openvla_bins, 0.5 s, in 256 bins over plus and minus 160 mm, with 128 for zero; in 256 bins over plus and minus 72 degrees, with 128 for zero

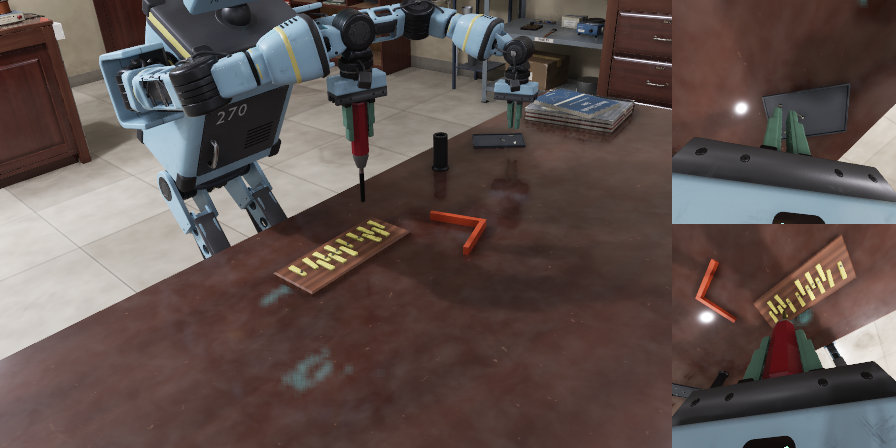R 49 -189 1301, 8 87 48, -92 25 -31, 33. L 513 -288 1816, 6 90 44, -86 -18 48, 8. Base. Camera 731, -8 -87 -48

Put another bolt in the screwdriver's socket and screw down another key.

128 128 128 128 128 128 1 140 134 146 131 123 123 21 128 128 128
